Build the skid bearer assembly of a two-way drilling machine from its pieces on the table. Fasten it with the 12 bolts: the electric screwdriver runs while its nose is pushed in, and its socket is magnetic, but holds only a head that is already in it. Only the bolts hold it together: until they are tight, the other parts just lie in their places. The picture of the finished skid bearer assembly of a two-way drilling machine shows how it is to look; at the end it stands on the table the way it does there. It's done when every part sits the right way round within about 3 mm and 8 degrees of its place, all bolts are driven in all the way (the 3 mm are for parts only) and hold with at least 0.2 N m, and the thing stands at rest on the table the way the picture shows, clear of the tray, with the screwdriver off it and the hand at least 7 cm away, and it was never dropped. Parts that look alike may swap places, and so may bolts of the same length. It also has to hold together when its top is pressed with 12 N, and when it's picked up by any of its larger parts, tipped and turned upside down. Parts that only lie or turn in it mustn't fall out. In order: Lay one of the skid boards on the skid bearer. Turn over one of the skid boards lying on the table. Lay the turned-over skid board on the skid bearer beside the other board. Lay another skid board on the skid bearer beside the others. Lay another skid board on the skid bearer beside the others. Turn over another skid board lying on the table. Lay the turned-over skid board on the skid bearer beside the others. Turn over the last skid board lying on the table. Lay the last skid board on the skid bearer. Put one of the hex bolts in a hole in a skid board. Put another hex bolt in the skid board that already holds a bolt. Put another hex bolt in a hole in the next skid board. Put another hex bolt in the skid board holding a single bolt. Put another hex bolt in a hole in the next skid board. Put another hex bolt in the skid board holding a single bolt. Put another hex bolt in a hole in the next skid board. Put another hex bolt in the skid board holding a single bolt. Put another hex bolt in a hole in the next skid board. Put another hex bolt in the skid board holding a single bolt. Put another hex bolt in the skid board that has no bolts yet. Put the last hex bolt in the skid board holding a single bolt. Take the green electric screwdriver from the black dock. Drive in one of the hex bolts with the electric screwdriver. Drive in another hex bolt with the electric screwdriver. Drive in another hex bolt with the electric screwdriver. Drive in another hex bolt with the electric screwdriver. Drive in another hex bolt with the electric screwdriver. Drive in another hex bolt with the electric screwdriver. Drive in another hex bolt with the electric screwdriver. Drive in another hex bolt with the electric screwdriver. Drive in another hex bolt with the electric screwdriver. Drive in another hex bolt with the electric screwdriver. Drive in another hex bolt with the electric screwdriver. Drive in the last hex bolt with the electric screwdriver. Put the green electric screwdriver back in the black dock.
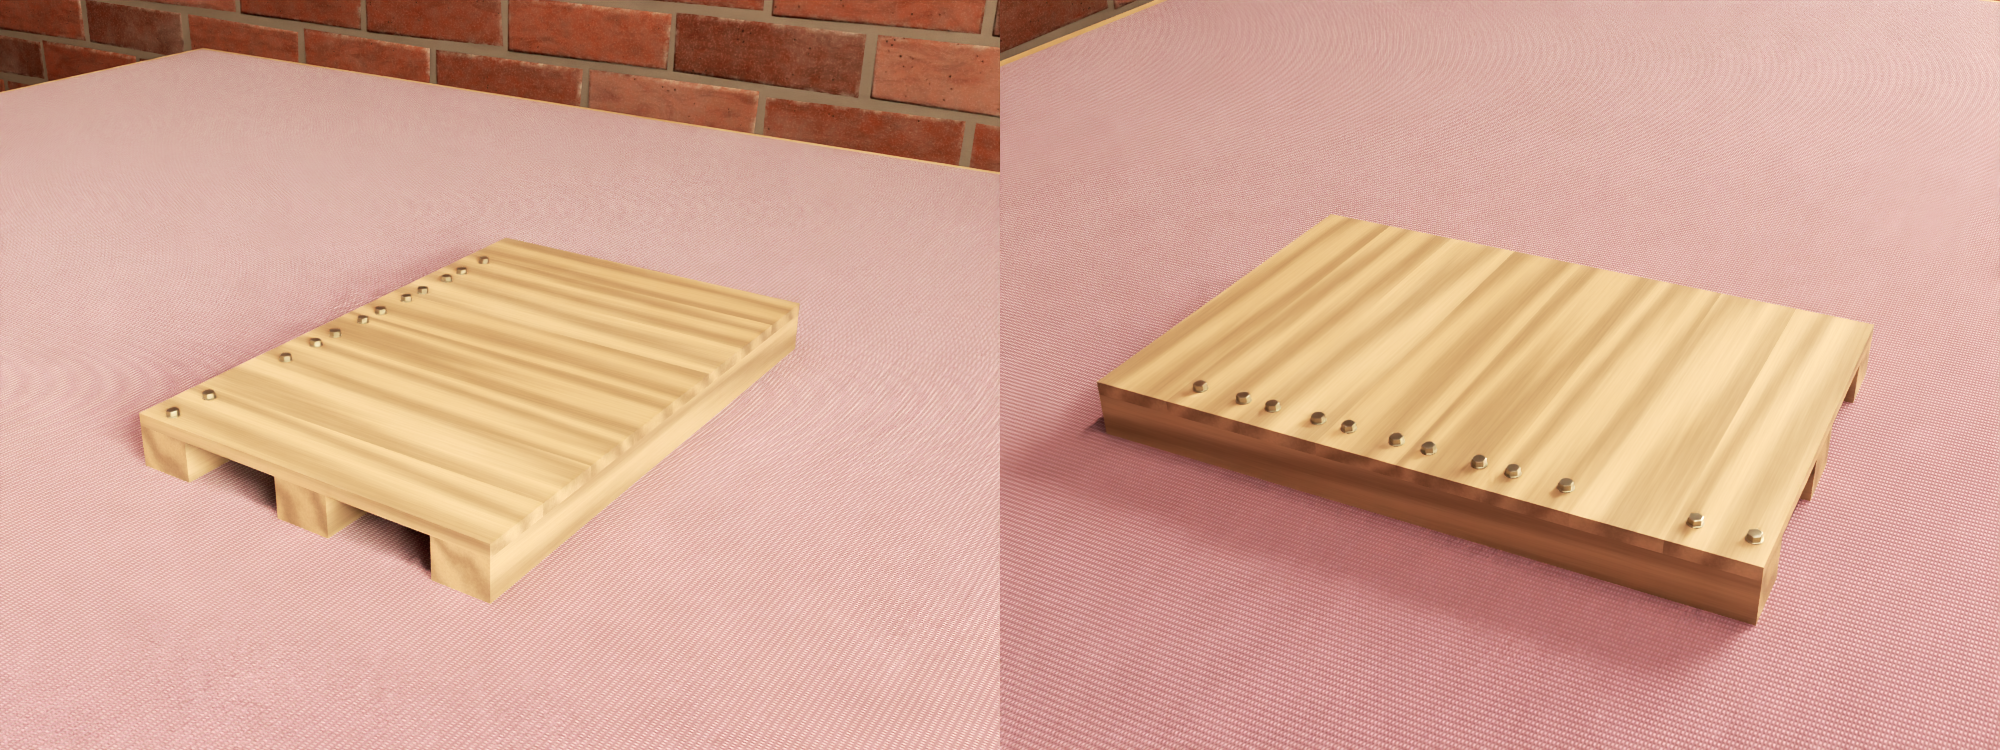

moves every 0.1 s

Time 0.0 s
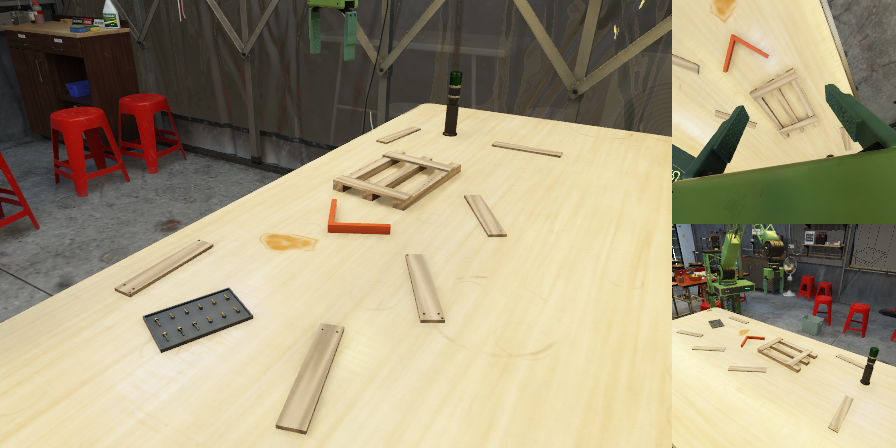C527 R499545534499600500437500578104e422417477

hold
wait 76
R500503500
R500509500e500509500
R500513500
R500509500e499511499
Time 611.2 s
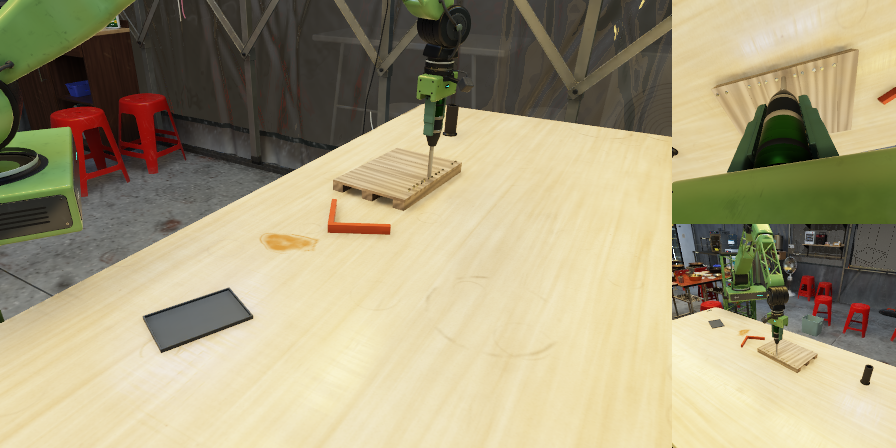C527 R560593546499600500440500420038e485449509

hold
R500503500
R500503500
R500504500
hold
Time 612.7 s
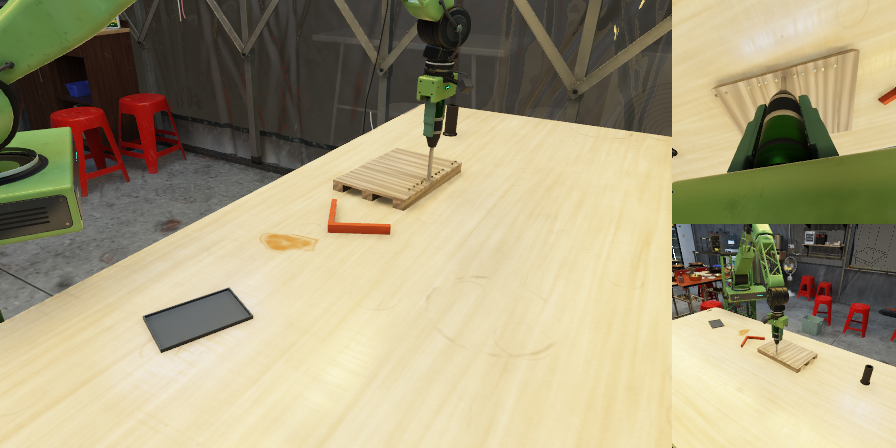C527 R560594546499600500440500420038e485450509

hold
R500504499
hold
hold
hold
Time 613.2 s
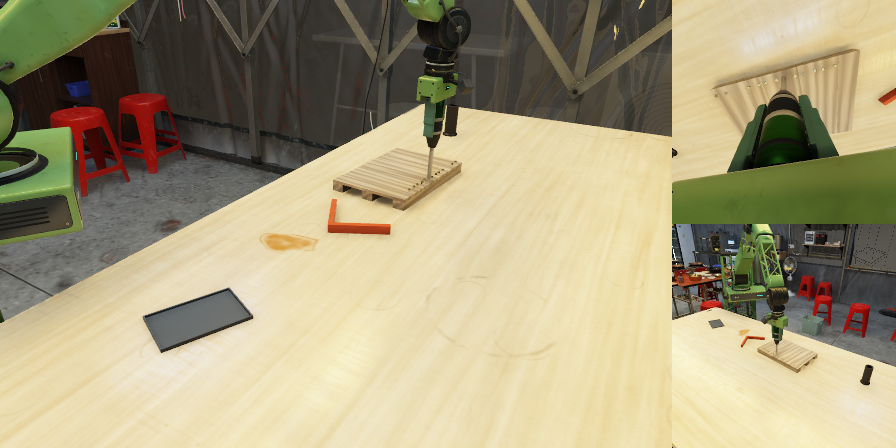C527 R560594546499600501440500420038e485450509

R500504500
hold
hold
hold
hold
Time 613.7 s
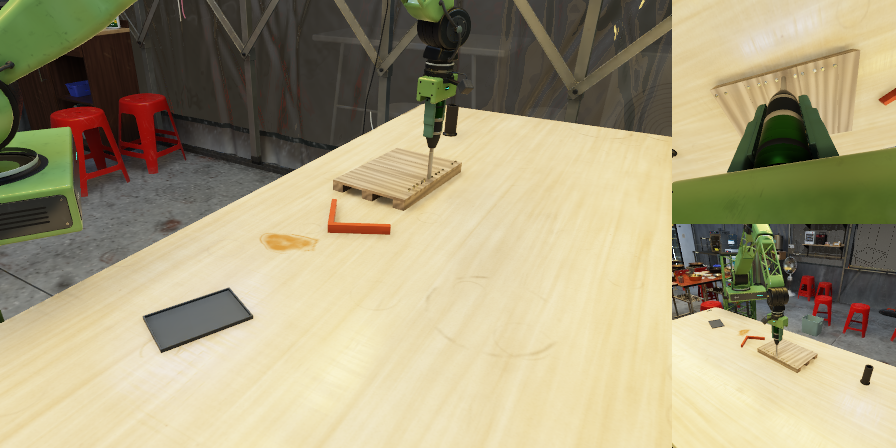C527 R560594546499600500440499420038e485450509

hold
R500504499
R500504499
hold
hold
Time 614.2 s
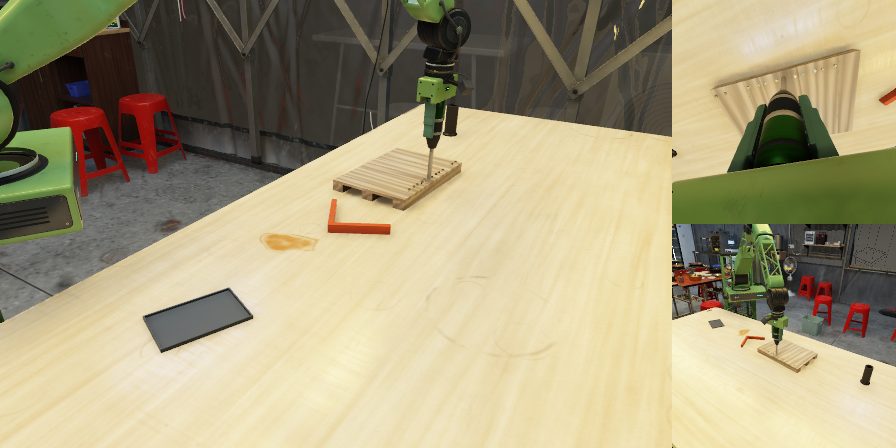C527 R560595546499600500440500420038e486450509

R500504500
hold
hold
R500504499
hold
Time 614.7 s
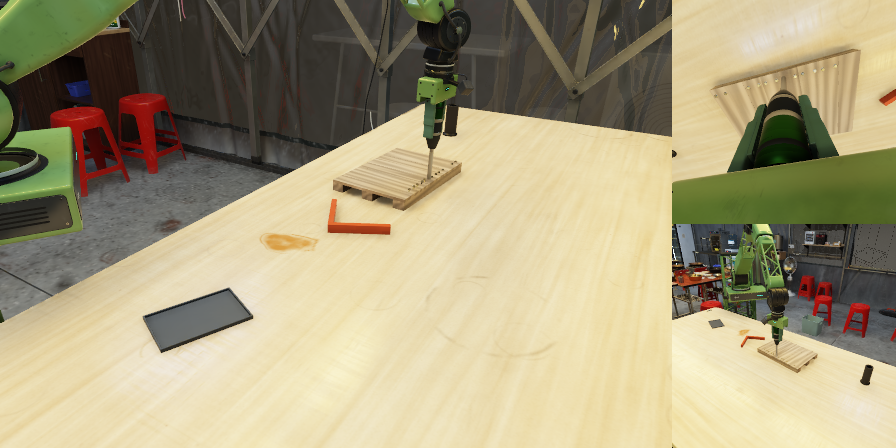C527 R560595546499600500440500420038e486450509

hold
R500504500
hold
hold
hold
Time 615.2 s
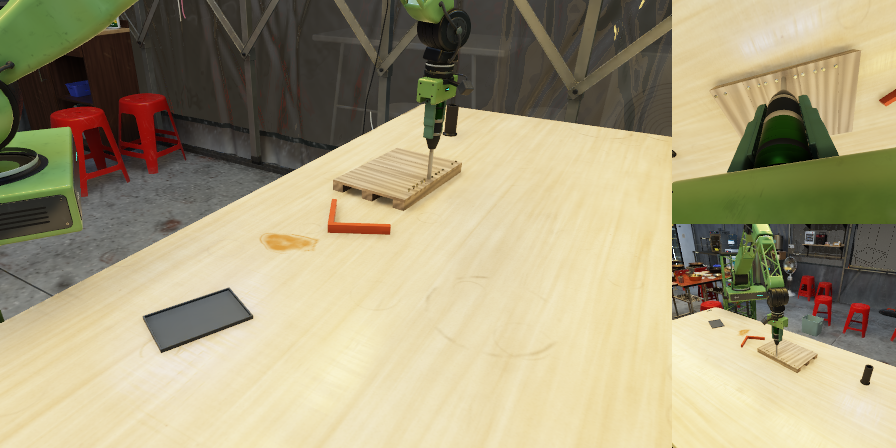C527 R560595546499600500440500420038e486450509

hold
R499505500
hold
R500504500
hold
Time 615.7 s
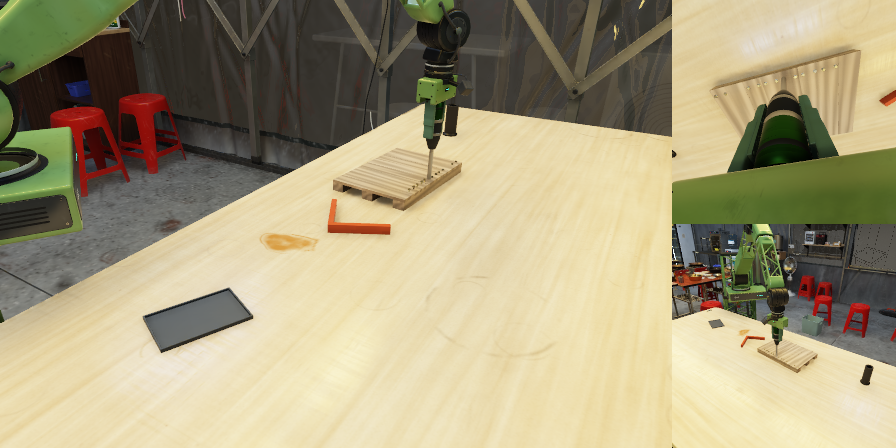C527 R560595546499600500440500420038e486450509

hold
hold
hold
hold
hold
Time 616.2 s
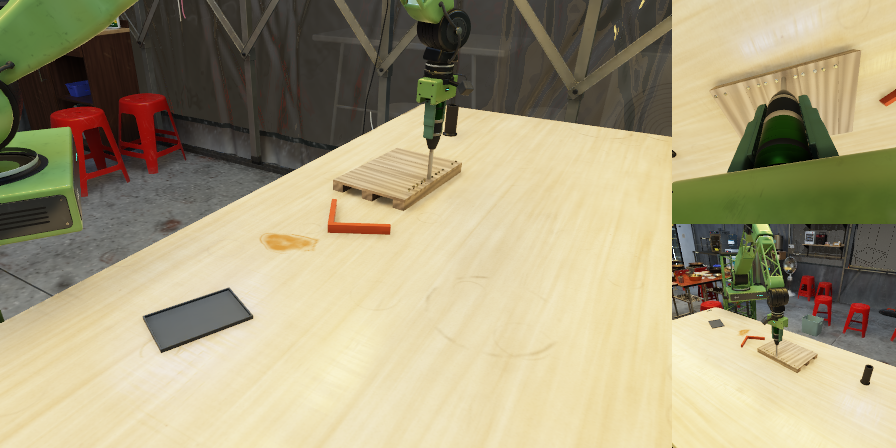C527 R560595546499600500440499420038e486451509

hold
hold
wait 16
R500501500
R500482500
R500463499
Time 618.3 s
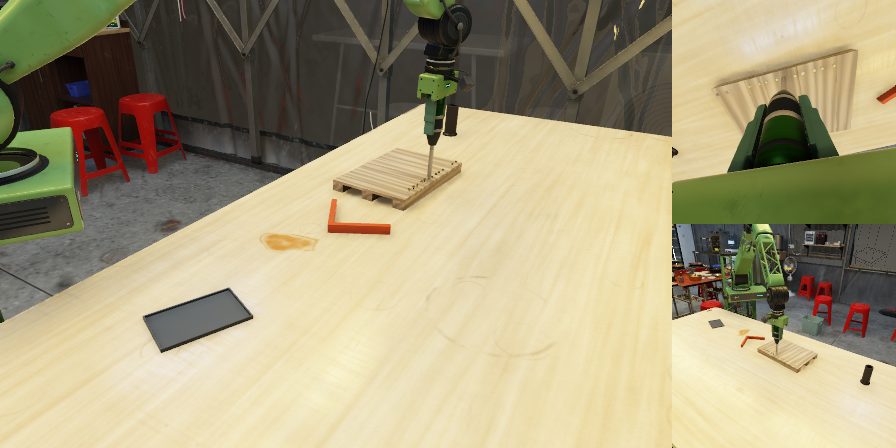C527 R560591546499600500440499420038e485449509

R495470492
R490494484
R492514486
R495514493
R499508498
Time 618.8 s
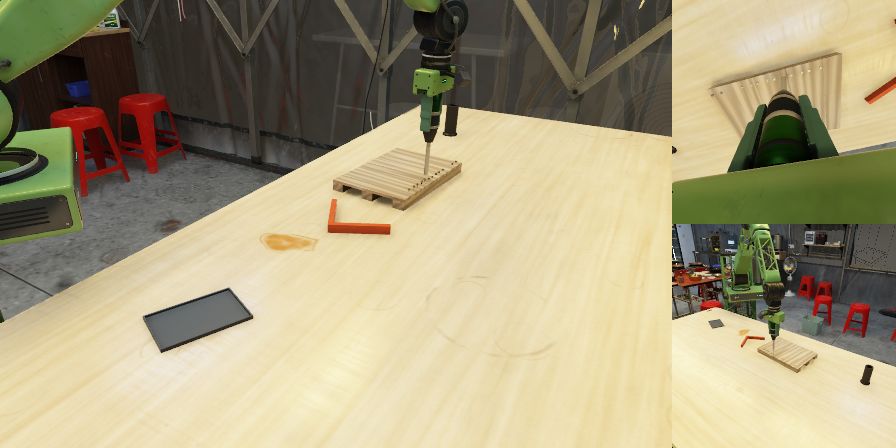C527 R557590541499600500440499420038e482444505

hold
hold
hold
hold
R499499500
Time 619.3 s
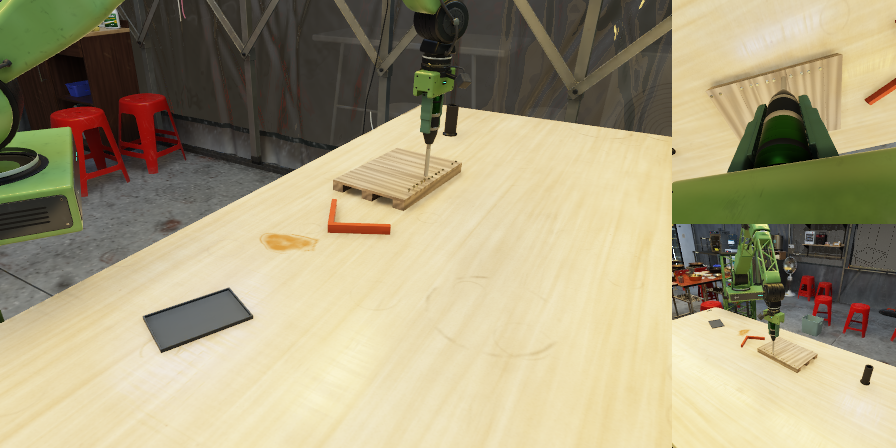C527 R557590541499600500440499420038e483445505

hold
hold
hold
hold
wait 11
R500500500
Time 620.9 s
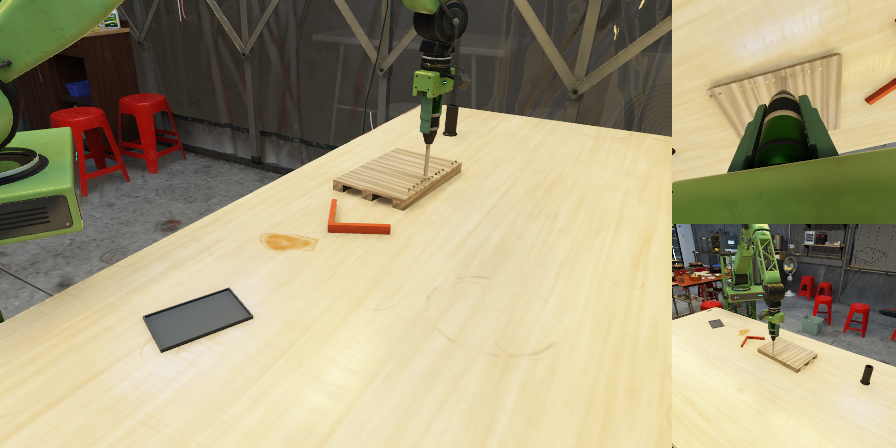C527 R557590541499600500440499420038e483445505

R499502501
R499504502
R499504501
R500504500
R500504500
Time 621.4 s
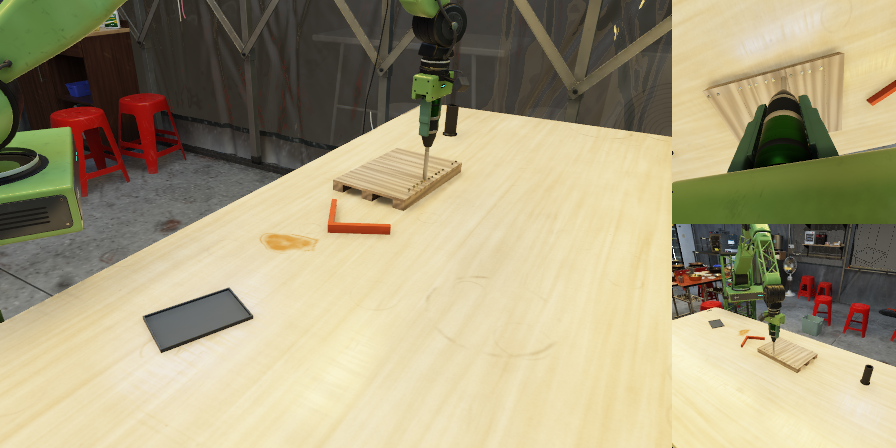C527 R557592541499600500440499420038e483446506

R500505500
hold
R500503500
hold
hold
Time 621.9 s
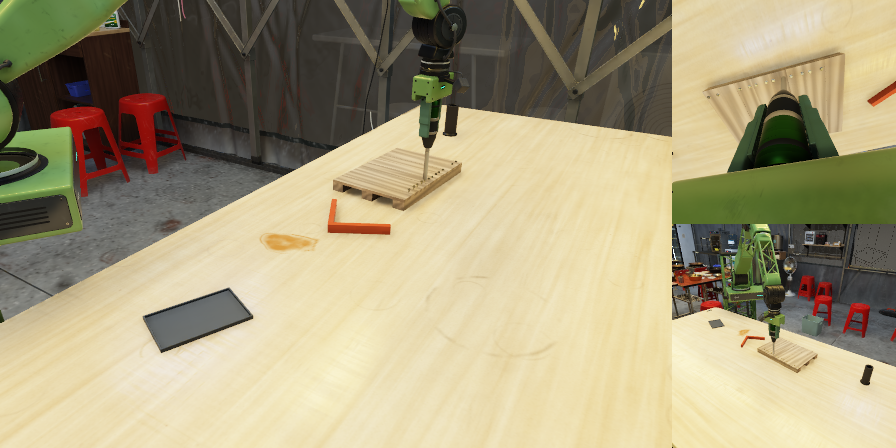C527 R557593541499600500440499420038e484446506

R500504500
hold
hold
R500503500
R500504500
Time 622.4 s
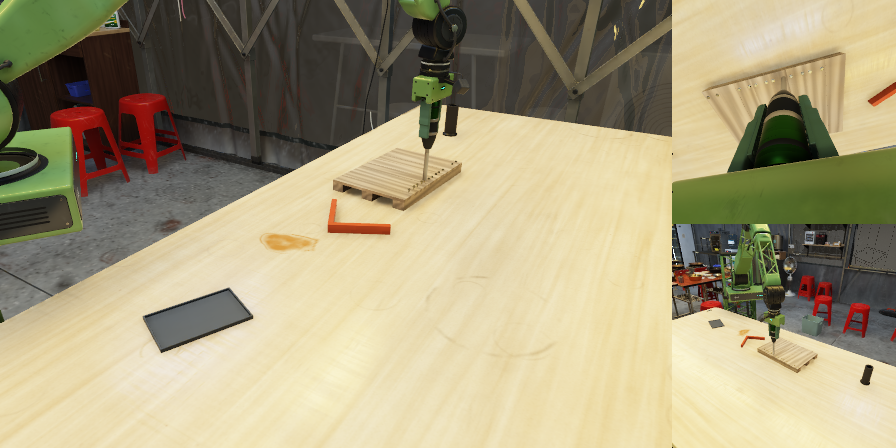C527 R557594541499600500440499420038e484447506

hold
hold
hold
R500504500
hold
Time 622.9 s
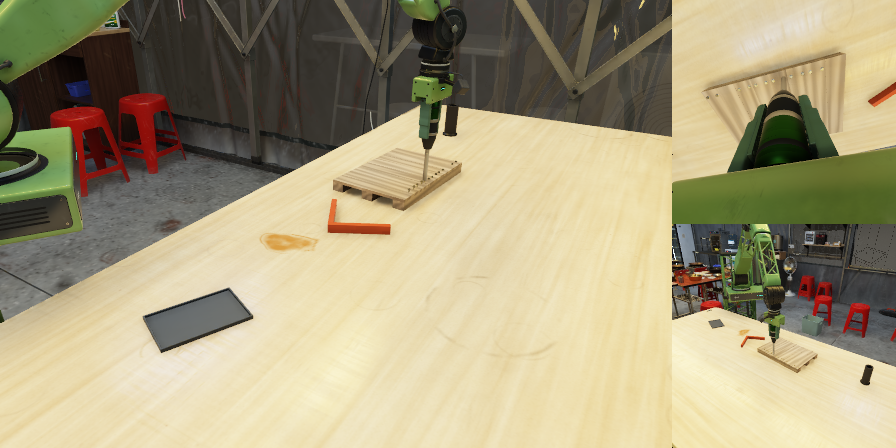C527 R557594541499600500440499420038e484447506

hold
hold
hold
hold
hold
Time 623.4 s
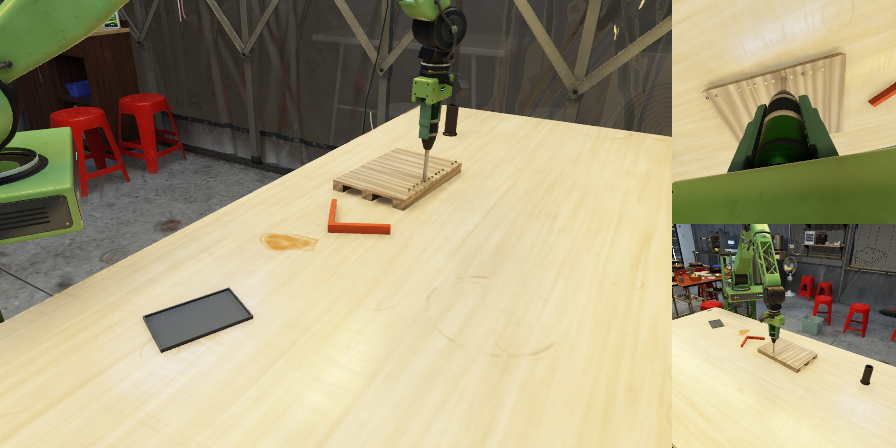C527 R557594541499600500440499420038e484447506

hold
hold
hold
hold
hold
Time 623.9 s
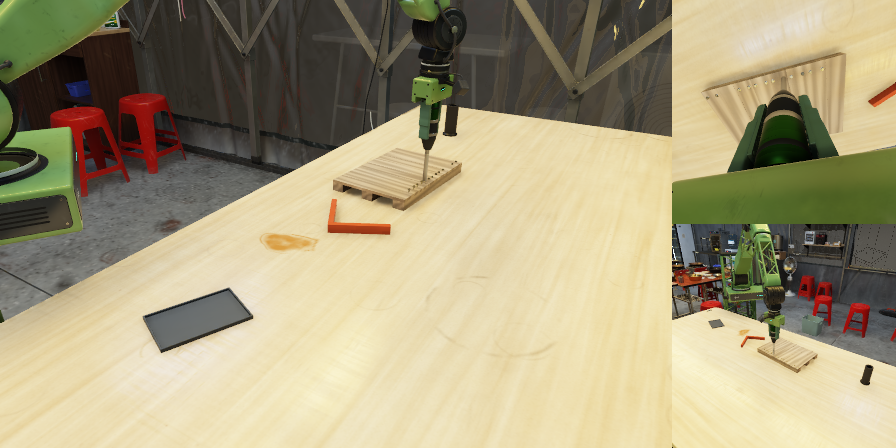C527 R557594541499600500440499420038e484447506

hold
hold
R500503500
hold
R500503500
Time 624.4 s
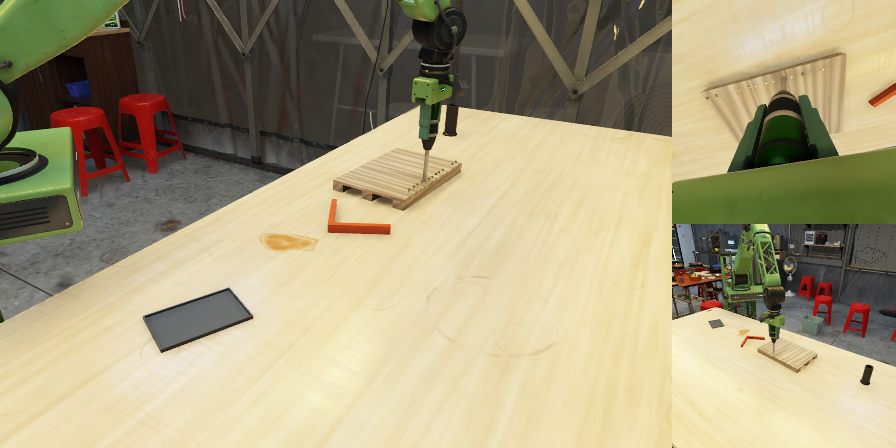C527 R557594541499600500440499420038e484447506

hold
R500504500
hold
R500503500
hold
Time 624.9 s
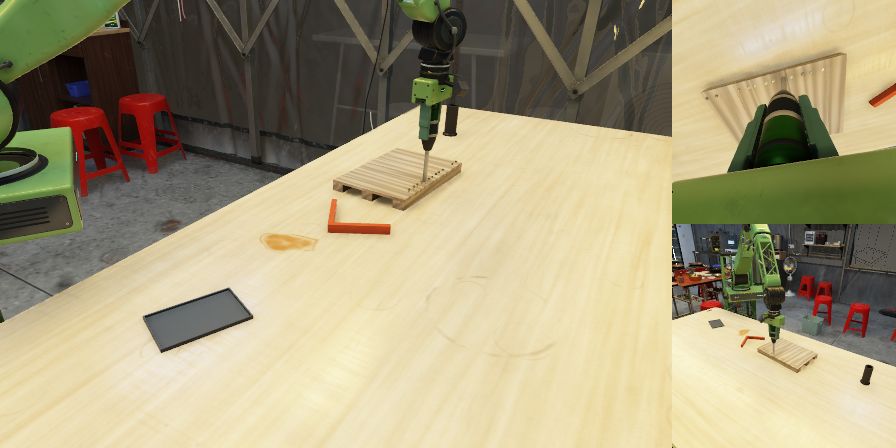C527 R557595541499600500440499420038e484447506

R500503500
hold
hold
R500503500
R500504500
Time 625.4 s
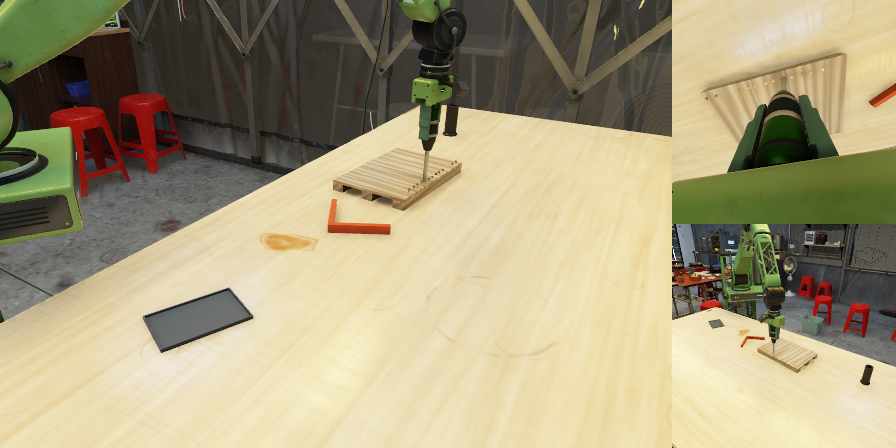C527 R557595541499600500440499420038e484447506

hold
R500503500
hold
R500503500
hold
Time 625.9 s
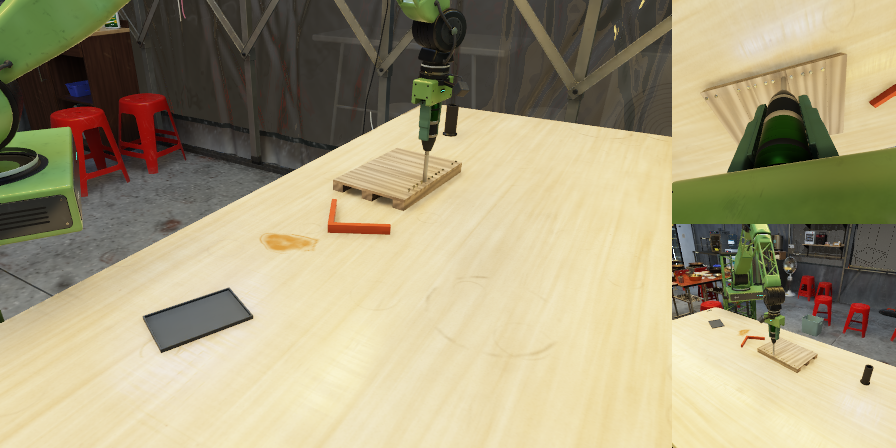C527 R557595541499600500440499420038e484447507

hold
R500503500
R500504500
hold
hold
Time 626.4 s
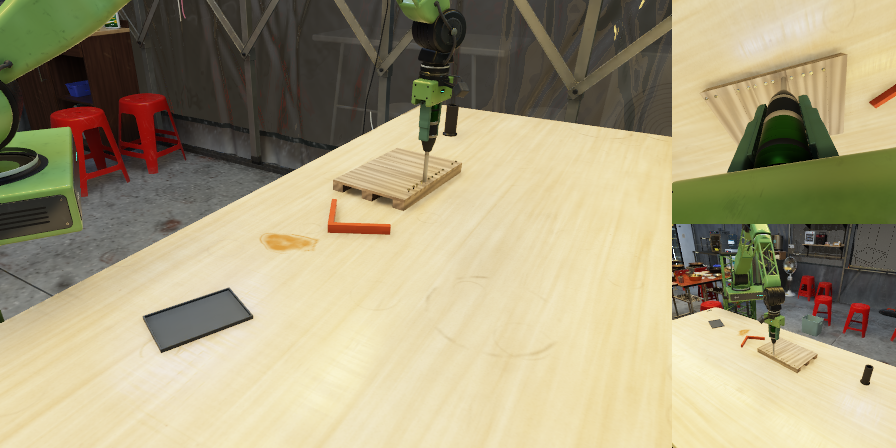C527 R557595541499600500440499420038e485448507

hold
hold
hold
hold
hold
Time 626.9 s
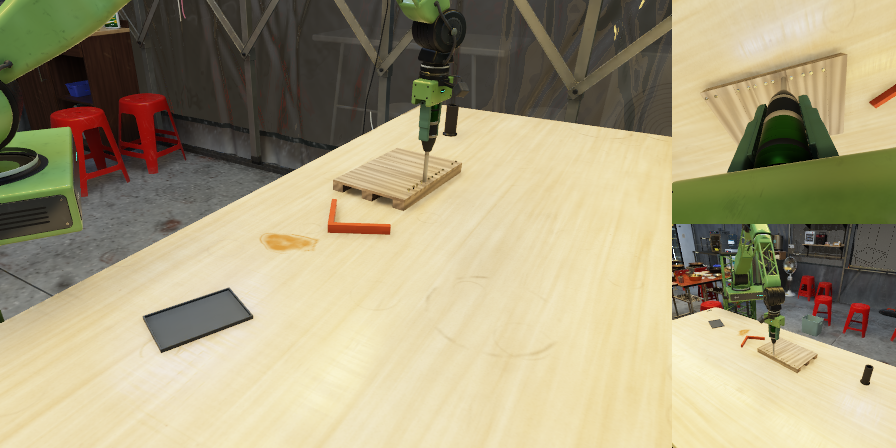C527 R557595541499600500440499420038e485448507

hold
hold
hold
hold
hold
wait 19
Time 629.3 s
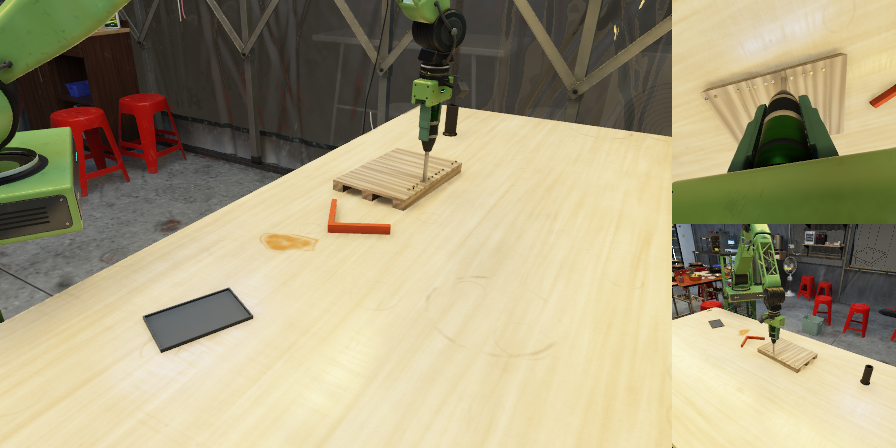C527 R557595541499600500440499420038e484448507

R500494500
R500472500
R498463497
R494479491
R493505489
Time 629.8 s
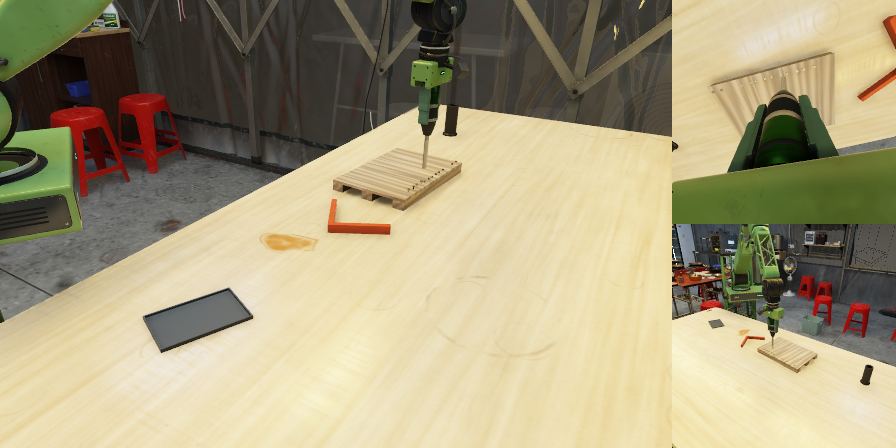C527 R555586539499600500440500420038e480441504

R497516493
R498510498
hold
R500501500
hold
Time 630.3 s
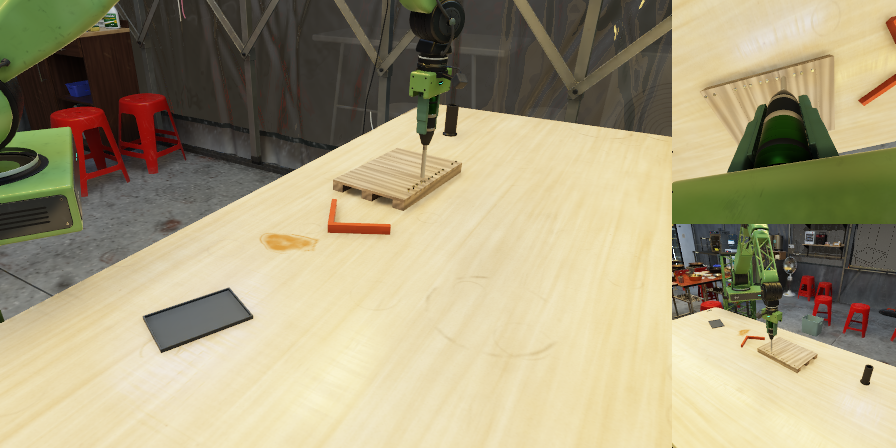C527 R554590538499600500440499420038e482443504

hold
hold
hold
hold
hold
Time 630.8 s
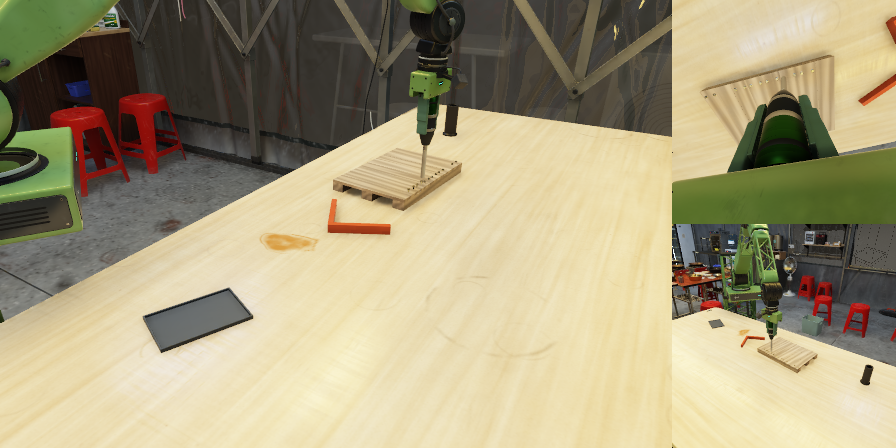C527 R554590538499600500440499420038e482443504

hold
hold
hold
hold
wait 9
R499500501
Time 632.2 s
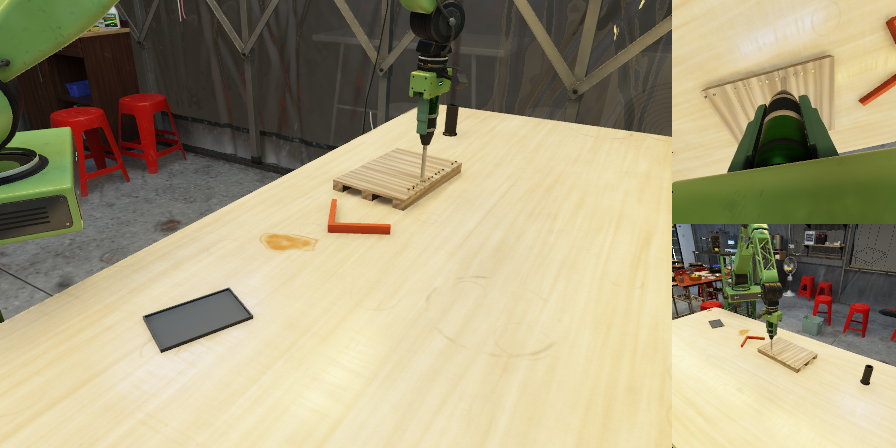C527 R554590538499600500440499420038e482443504

R499502501
R499503500
R500502500
R500502500
R500503500
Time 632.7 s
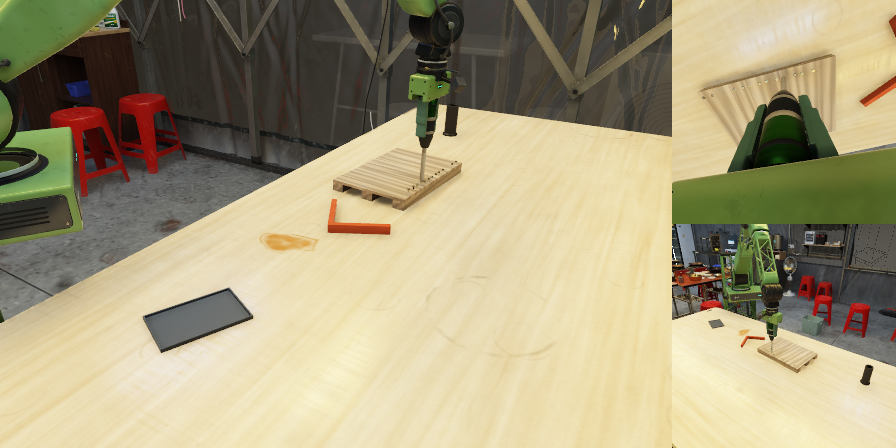C527 R554592538499600500440499420038e482444504

R500503500
hold
R500502500
hold
R500502500
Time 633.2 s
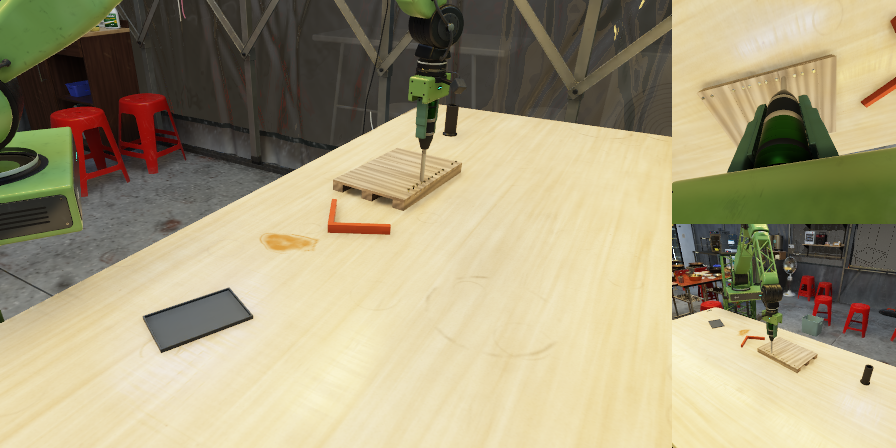C527 R554593538499600500440500420038e483444504

R500502500
hold
R500503500
hold
hold
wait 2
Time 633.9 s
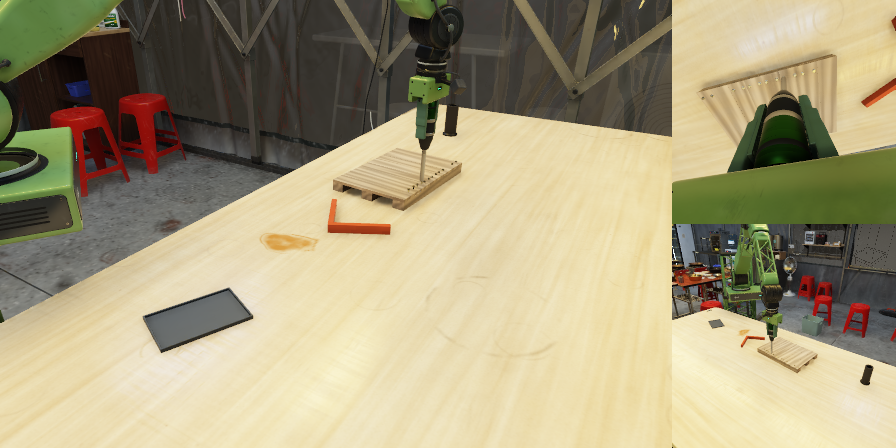C527 R554593538499600500440500420038e483444504

hold
hold
R500503500
hold
hold
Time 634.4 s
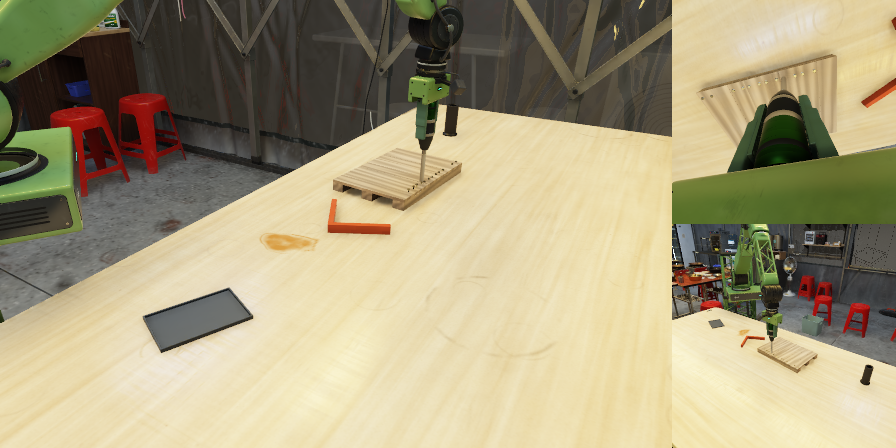C527 R554593538499600500440500420038e483444504

hold
hold
R500503500
hold
hold
